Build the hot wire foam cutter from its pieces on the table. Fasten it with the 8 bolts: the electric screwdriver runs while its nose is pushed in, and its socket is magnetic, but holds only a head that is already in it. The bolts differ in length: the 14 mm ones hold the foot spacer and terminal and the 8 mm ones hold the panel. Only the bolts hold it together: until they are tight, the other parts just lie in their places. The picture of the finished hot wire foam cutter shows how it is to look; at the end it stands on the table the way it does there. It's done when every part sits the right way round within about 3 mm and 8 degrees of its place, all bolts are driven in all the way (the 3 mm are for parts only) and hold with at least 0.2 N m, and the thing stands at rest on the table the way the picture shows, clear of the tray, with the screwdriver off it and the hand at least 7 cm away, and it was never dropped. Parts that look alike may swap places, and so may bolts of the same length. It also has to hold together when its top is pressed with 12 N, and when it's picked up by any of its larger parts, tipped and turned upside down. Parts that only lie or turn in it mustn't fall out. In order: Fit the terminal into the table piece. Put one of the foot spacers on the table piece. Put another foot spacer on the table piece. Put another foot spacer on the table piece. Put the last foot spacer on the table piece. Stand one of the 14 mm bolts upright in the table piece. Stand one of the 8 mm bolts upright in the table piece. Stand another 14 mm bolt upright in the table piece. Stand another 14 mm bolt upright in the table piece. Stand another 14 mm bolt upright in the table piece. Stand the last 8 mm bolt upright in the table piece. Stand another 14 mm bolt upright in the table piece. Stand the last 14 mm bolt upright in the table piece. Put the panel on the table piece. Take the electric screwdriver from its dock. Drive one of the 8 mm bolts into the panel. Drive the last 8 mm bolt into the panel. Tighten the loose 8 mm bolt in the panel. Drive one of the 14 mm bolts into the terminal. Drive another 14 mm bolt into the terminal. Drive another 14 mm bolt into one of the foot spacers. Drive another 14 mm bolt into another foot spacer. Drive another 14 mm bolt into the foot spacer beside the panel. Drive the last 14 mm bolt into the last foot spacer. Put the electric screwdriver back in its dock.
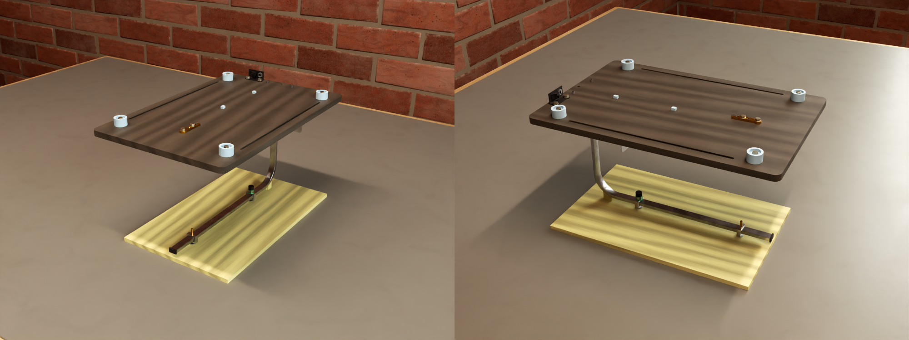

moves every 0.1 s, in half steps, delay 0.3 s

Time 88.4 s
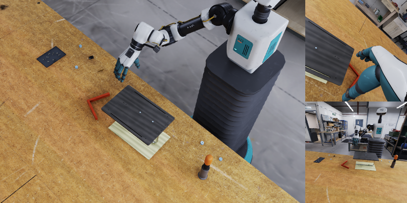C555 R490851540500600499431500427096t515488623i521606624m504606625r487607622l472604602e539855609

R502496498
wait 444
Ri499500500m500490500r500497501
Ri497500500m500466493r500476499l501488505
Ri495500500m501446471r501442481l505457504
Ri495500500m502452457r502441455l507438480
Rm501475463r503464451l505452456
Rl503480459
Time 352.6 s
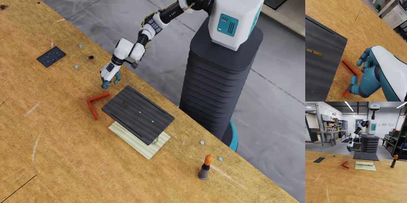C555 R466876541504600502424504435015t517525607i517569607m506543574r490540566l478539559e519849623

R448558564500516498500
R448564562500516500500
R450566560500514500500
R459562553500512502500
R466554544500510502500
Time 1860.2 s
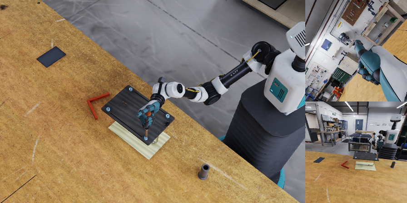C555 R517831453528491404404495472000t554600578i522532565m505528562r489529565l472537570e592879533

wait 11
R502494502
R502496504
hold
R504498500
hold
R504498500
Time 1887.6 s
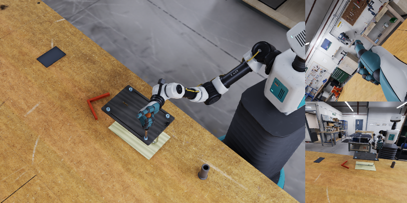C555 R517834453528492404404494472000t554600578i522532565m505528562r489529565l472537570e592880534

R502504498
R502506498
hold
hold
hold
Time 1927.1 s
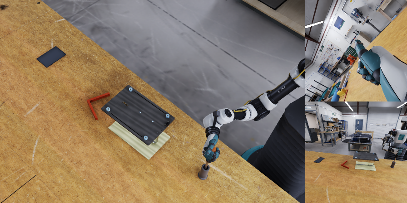C555 R592860429552491415415494448000t555600578i522532565m505529562r489529564l472536570e656891519

R504544500
R504536500
R504524500l500500498
R504516500
R504508500
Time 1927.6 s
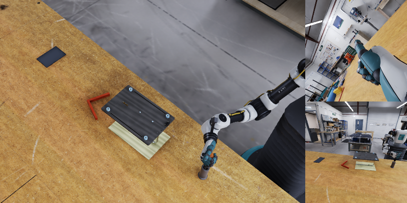C555 R592874429552491415415495448000t555600578i522532565m505529562r489529564l472536570e658893521

hold
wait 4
R502496500
R502498500
R502500500
hold
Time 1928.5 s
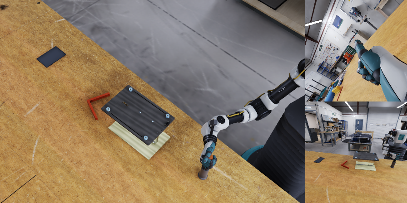C555 R592878430552491415415495448000t555600578i522532565m505529562r489529564l472536570e659893522

R504500498
R504500500
R504500500
R502500500
R502500500
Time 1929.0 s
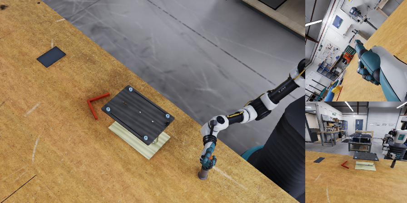C555 R592879429552491415415495448000t555600578i522532565m505529562r489529564l472536570e659893522

R502500500
R502502500
R502504498
R502496500
Rt501499500
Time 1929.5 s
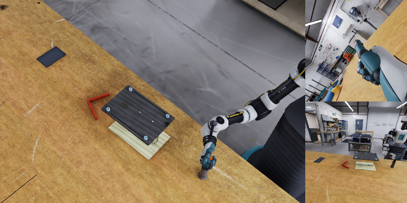C555 R592879430552491415414495448000t555600578i522532565m505529562r489529564l472536570e659893522

R502494500t502499500
hold
hold
hold
hold
R502496500t501500500i500502498m500503499r499503499l500501500
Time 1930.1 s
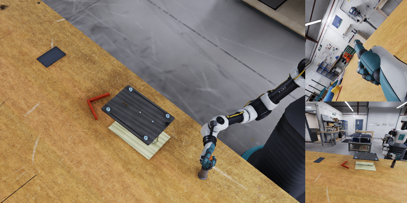C555 R592879429552491415414495449000t557599578i522532565m505529562r489529564l472536570e659894522

Rt502499501i499510517m500511520r499511519l499509509
Rt505498501i500531535m500532541r499534537l497524519
Rt507497501i501542534m500548540r498542535l498526516
Ri502537520m500544524r498537520l497520510
Ri501519507m500525509l498509504
Ri500509502m500511504r500509501l499506502
hold
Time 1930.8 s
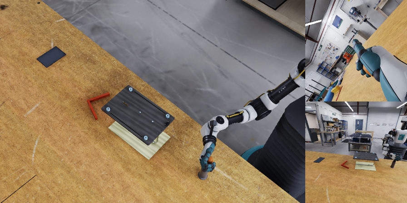C555 R592879430552492415414495448000t562597579i522559598m505557602r488558600l471557587e659893522

R500496500i500502500r500501500
R494496505
R487492511
R480486516
R478474518
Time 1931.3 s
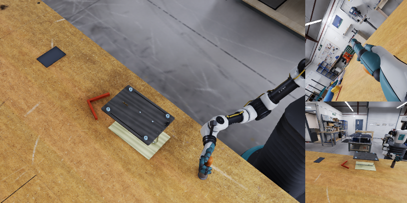C555 R592879430552492415415495448000t565596580i523580605m505584611r487579605l469569591e659893522

R478460516
R483440512
R492418503
R500406498
R504398496
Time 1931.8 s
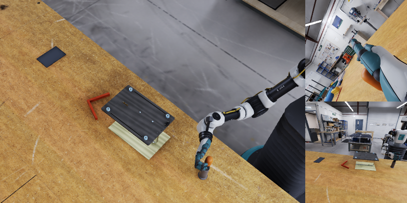C555 R586875433552492415415495448000t565596580i523580605m505584612r487578605l469569591e654891524

R504402498
R506410499498500500500
R506432501
R504462502
hold
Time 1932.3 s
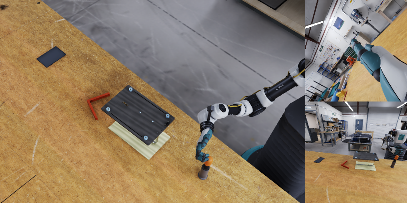C555 R585853434552492415415495448000t565596580i523580605m505584612r487578605l469569591e649887522

hold
hold
hold
hold
hold
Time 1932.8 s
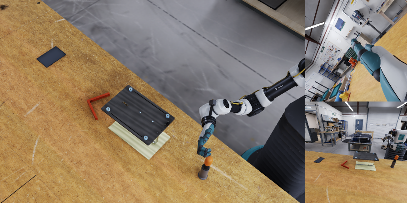C555 R585845434552491415415494448000t565596580i523580605m505584612r487578605l469569591e648885521

hold
hold
hold
hold
hold
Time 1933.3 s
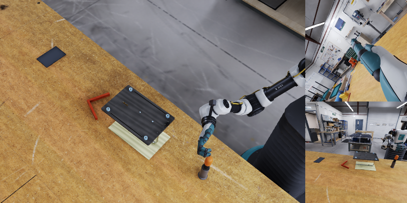C555 R585845434552491415415494448000t565596580i523580605m505584612r487578605l469569591e648885521

done
